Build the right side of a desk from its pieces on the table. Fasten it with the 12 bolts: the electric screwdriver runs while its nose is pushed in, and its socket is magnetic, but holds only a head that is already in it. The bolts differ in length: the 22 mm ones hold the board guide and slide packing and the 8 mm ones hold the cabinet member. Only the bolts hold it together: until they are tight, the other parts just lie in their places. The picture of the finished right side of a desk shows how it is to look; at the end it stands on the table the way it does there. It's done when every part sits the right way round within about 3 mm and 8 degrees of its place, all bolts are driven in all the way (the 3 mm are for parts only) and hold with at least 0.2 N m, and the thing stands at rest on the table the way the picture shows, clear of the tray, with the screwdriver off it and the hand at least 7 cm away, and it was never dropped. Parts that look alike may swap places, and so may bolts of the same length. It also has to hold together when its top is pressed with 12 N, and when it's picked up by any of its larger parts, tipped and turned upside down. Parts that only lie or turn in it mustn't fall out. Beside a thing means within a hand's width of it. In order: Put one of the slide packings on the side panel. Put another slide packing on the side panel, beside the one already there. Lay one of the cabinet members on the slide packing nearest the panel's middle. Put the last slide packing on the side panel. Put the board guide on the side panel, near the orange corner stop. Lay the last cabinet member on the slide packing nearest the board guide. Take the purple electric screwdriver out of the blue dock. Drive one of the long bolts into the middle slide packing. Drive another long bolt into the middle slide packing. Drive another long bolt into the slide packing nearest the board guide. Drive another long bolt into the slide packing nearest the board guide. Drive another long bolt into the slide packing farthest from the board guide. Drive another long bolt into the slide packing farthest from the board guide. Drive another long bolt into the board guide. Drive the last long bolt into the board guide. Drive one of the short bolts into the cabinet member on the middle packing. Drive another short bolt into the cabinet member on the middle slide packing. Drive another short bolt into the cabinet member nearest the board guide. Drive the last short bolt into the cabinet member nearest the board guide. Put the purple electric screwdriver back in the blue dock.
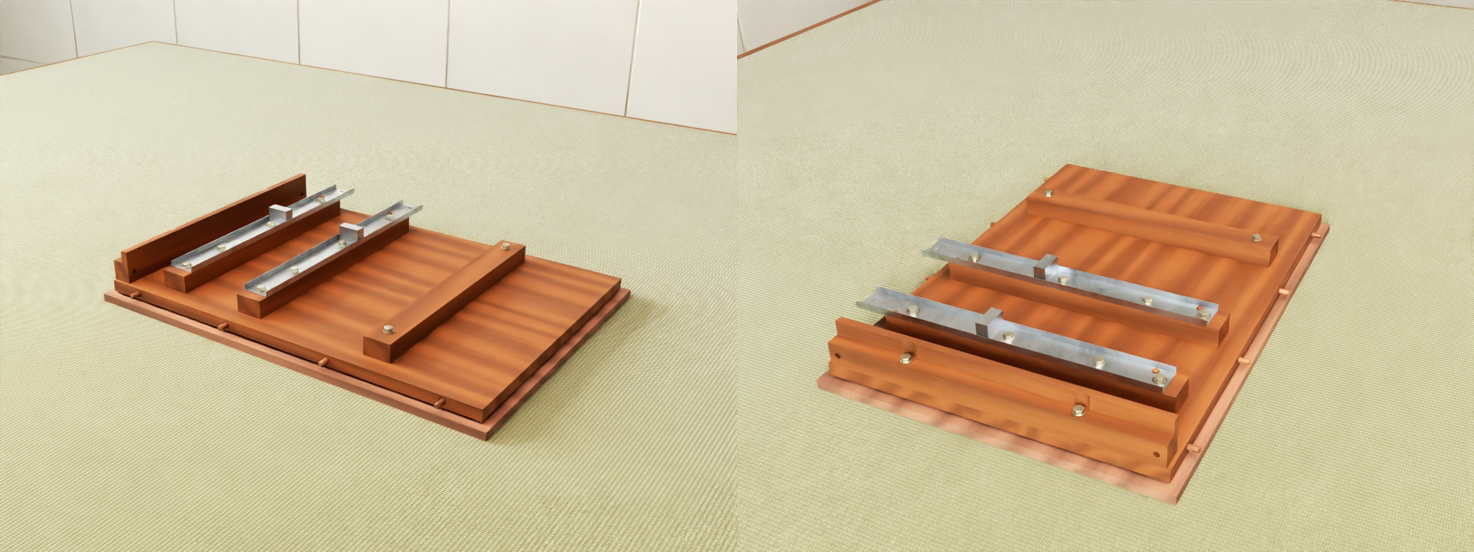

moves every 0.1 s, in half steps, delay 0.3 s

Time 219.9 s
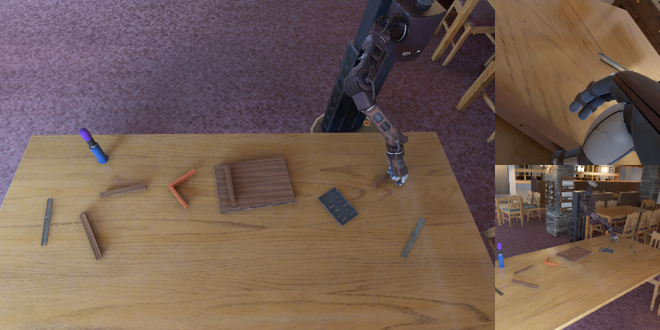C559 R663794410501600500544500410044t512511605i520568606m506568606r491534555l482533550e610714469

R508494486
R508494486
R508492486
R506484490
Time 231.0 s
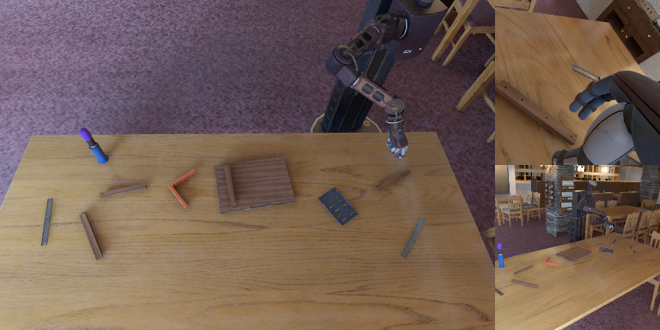C559 R652762425500600500544500410044t512511605i520568606m506568606r491534555l482533550e587698481

R502498502 B519467500
B511480500
hold
hold
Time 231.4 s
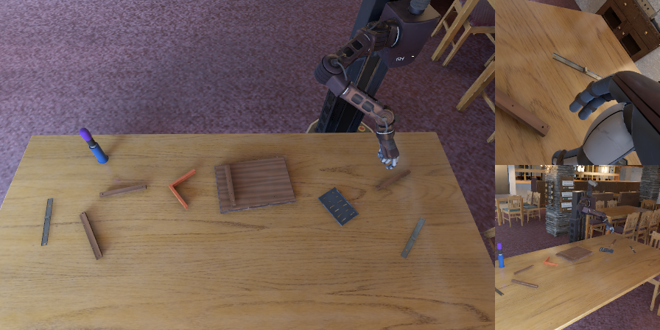C559 R637763409501600501544500410044t512511605i520568606m506568606r491534555l482533550e574698468

hold
hold
hold
hold
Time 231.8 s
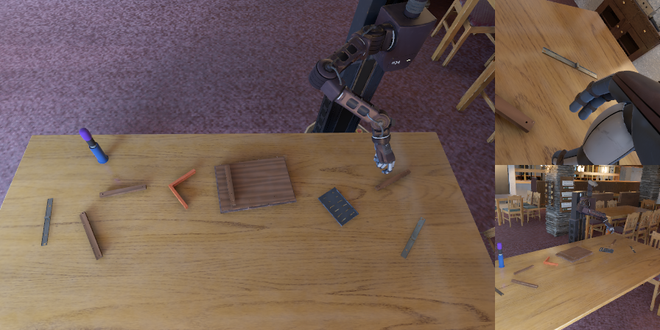C559 R636762408500600500544500410044t512511605i520568606m506568606r491534555l482533550e572698466

hold
hold
hold
hold
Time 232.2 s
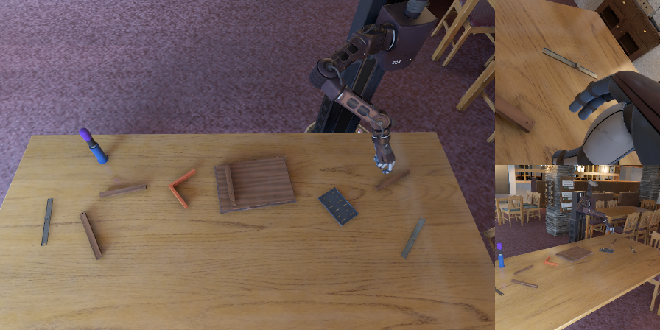C559 R636762408500600500544500410044t512511605i520568606m506568606r491534555l482533550e572698466

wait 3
R504498506
R510498510
R520500522500498500500
R533500534
R545500545500496500500
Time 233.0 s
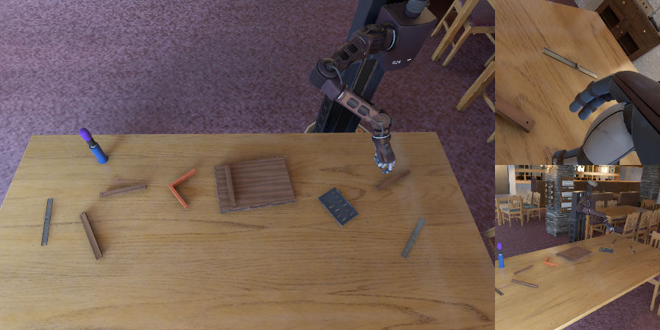C559 R636762408500600500544500410044t512511605i520568606m506568606r491534555l482533550e572698466

R555498555
R557500557500496500500
R549498553
R537498539502496500500
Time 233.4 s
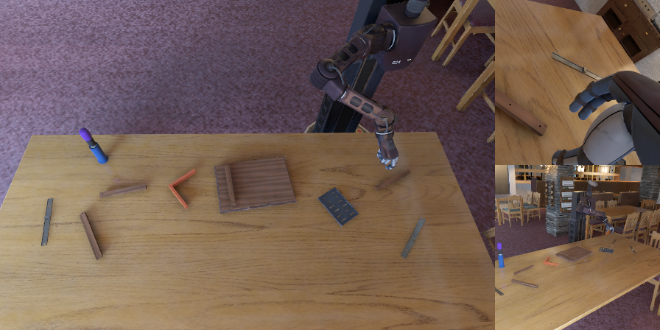C559 R642762415500600500545500411044t512511605i520568606m506568606r491534555l482533550e574699465

R524500528502498500500
R514500516
hold
hold
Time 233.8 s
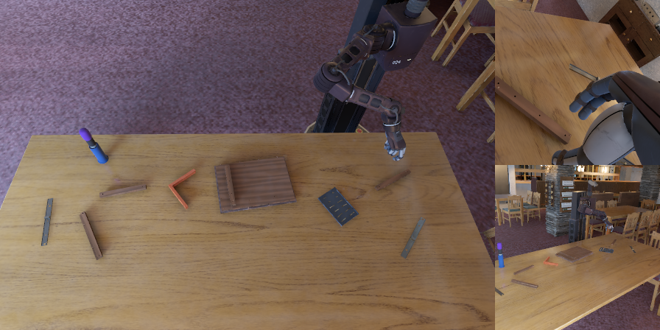C559 R651762424500600501547500412044t512511605i520568606m506568606r491534555l482533550e577700462

hold
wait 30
R504504498498500500500
R508512494496500498500
R516528488490500496500i500499500m500499500e510512492
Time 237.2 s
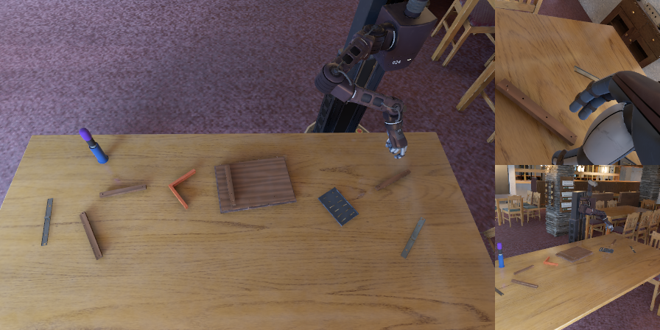C559 R652762425501600501547500412044t512511605i520568606m506568606r491534555l482533550e577700462

R522544480486500492500
R530560470480500490500t501501500
R533576459474500486500i500499500m500499500
R535582457472500484500t501504500i500498500m500498500
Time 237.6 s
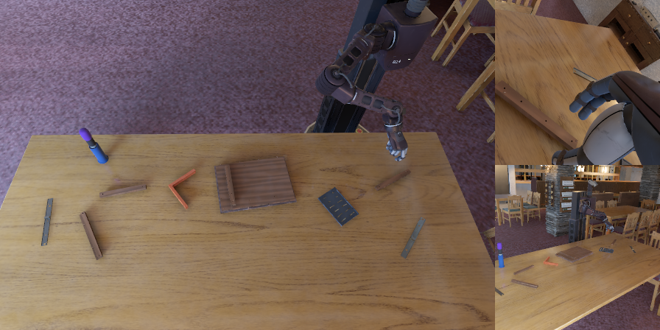C559 R654767422503600495547494412043t512511605i520567606m506567606r491534555l482533550e579702460

R533584461474500486500t500501500i500499500m500499500e532576490
R528578470478500488500
R520566478484498492500
R512550488
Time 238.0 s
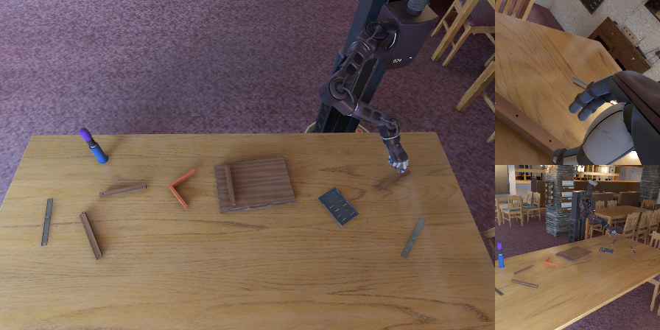C559 R661782414512597479546476414040t513514605i520566606m505566606r491534555l482533550e585716458

R506538498496500498500
R502524502
R500514502
R500506500
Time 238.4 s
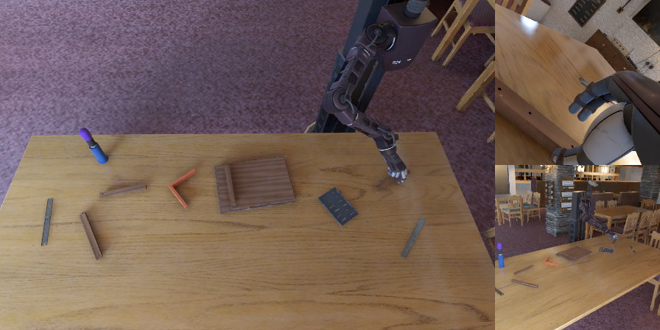C559 R664793410515595473546469417040t513513605i520566606m505566606r491534555l482533550e589725457

hold
hold
hold
Rt500504500i500494500m500494500
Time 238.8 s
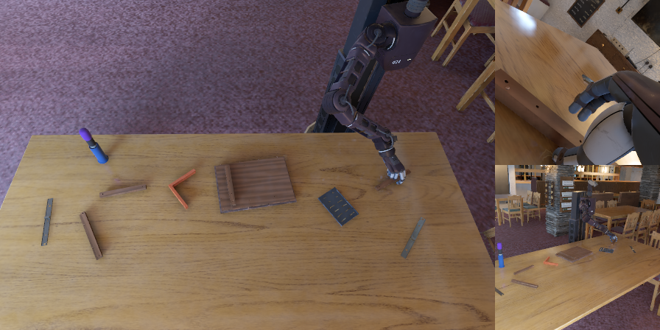C559 R664794411516595473545468417040t513514604i520566606m505566606r491534555l482533550e590726458

hold
Rt500504500i500494500m500494500
Rt500504500i500494500m500494500
R502502500t500504500i500494500m500494500
Rt500504500i500494500m500494500
Rt500504500i500494500m500494500
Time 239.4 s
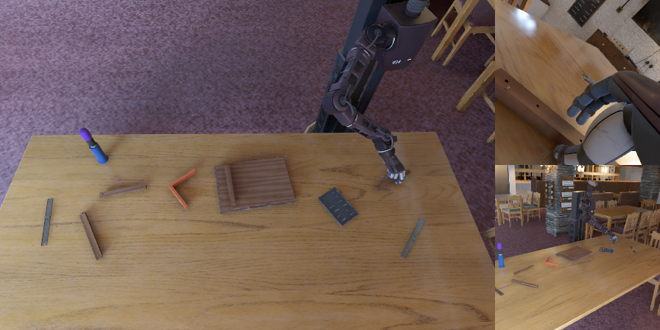C559 R664794411516595473545469417029t513517604i520559606m505559606r491534555l482533550e590726458

Rt500504500i500494500m500494500
Rt500505500i500499499m500499499
Rt500502500i499497499m500497499
Rt500504499i499496499m500496498r500500498l500500499
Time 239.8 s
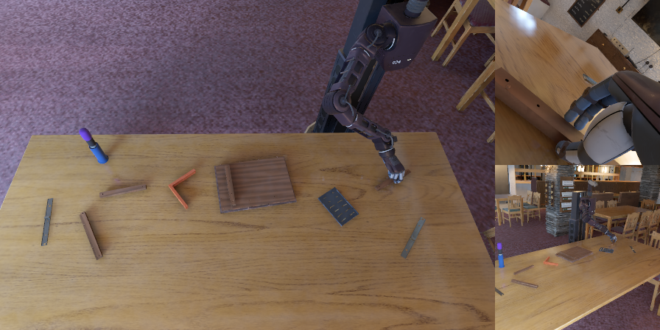C559 R664795410516595472545468417018t513522605i520552606m506552606r491534555l482533550e590727458

Rl500500498
Rr500500497
Rt500504499m499497499l500500498
Rr500501498l500501498
Rm500498500
Rr500501499
hold
